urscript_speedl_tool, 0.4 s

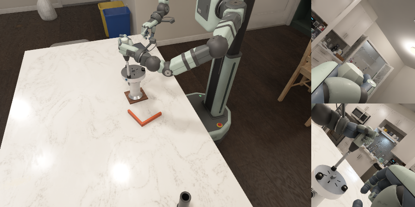R -49 573 1082, -20 89 -42, -65 -44 -62, 6, tips 15 26 90, 15 53 92, 5 36 62, -8 34 55. L -158 477 925, -34 -19 92, 91 18 37, 0, tips 31 -53 87, 16 -31 65, 5 -27 62, -7 -23 59. Base. Camera 1613, 0 70 71, 100 1 0

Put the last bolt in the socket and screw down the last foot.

speedl(in_tool([0.000, 0.000, 0.000, 0.00, 0.00, 0.00]), a=5) # right
rq_move(237) # right
set_thumb([0.000, 0.000, 0.000]) # right
set_index([0.000, 0.000, 0.000]) # right
set_middle([0.000, 0.000, 0.000]) # right
set_ring([0.000, 0.000, 0.000]) # right
speedl(in_tool([-0.003, -0.001, -0.005, 0.00, 0.00, 0.00]), a=5) # left
rq_move(255) # left
set_thumb([0.000, 0.000, 0.000]) # left
set_index([0.003, 0.000, 0.000]) # left
set_middle([0.000, 0.000, 0.000]) # left
set_ring([0.000, 0.000, 0.000]) # left
set_base([0.000, 0.000, 0.000])
